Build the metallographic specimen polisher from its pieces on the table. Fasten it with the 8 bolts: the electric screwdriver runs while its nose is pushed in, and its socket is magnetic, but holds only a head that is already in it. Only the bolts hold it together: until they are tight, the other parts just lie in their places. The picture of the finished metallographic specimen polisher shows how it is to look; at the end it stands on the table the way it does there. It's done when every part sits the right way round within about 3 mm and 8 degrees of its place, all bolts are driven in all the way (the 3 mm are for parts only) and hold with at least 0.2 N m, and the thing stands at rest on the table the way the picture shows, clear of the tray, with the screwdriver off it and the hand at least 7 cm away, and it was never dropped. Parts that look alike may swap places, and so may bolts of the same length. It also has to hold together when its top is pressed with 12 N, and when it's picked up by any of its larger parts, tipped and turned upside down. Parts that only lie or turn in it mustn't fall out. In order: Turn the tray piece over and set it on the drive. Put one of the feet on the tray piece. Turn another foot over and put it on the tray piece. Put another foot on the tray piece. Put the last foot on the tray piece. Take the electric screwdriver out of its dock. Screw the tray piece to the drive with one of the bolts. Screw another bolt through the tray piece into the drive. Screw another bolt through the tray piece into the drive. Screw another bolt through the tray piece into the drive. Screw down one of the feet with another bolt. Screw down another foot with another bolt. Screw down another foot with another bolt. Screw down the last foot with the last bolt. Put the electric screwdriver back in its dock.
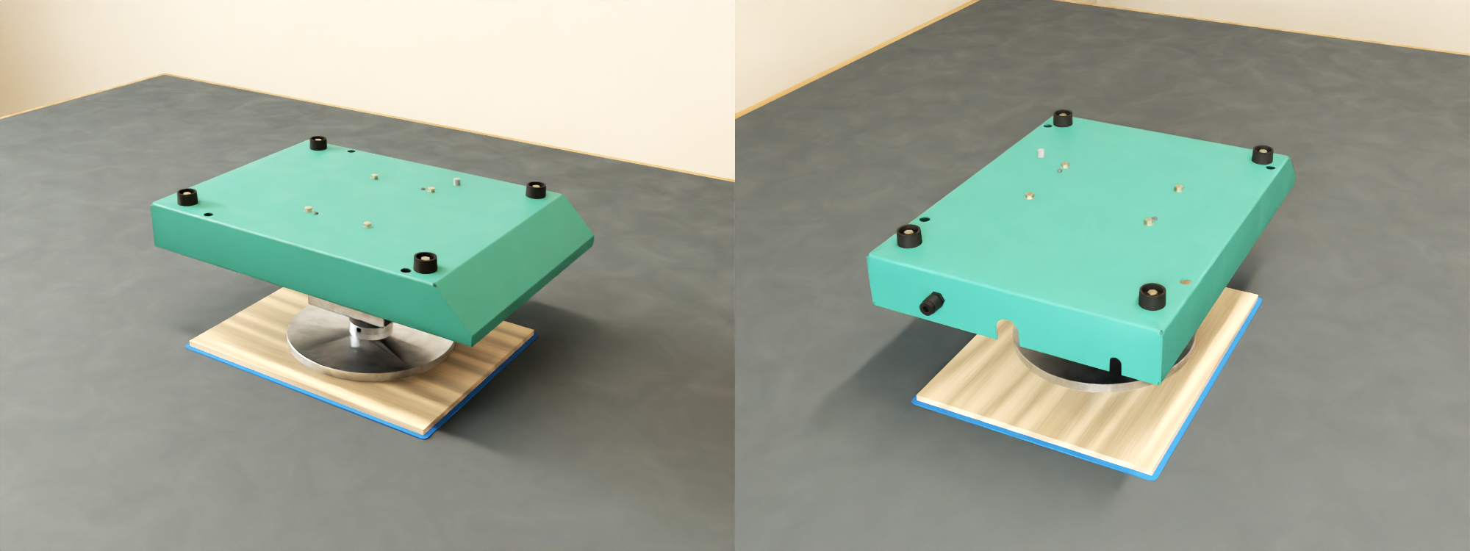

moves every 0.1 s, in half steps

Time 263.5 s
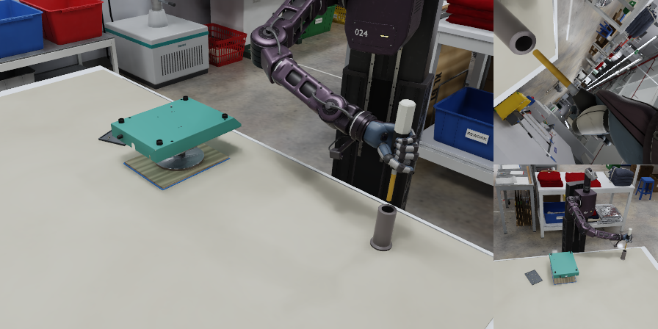C532 R579622445514507401598514515000t529554586i517531560m505531560r492527557l483526556e515594537

R502498502m500507485
hold
Rt499505496r500509484
Ri500506487m500507485
Rl499509482
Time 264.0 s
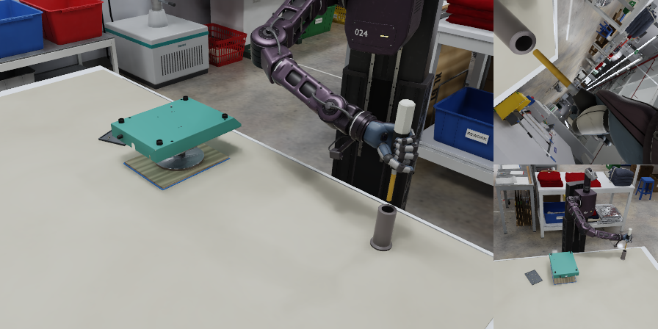C532 R579622444514507401598514515000t529555586i517531559m505530560r493527556l483526555e515594537

Rr499509483
hold
Rl498509481
Rt498505497
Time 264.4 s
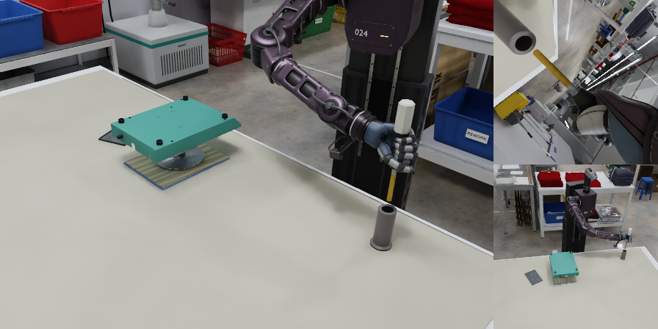C532 R579622444514507401598514515000t529555585i517531559m505530559r493526556l483525555e515594537

hold
hold
hold
hold
hold
Rm499508485
hold
hold
Ri501507487
hold
Rm500508485
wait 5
Rr498510484
Rt499506498
hold
Rt499506497
Ri500506486r499510485
hold
Rt498507495m500508486
hold
hold
Rt498506495
Ri501507487
hold
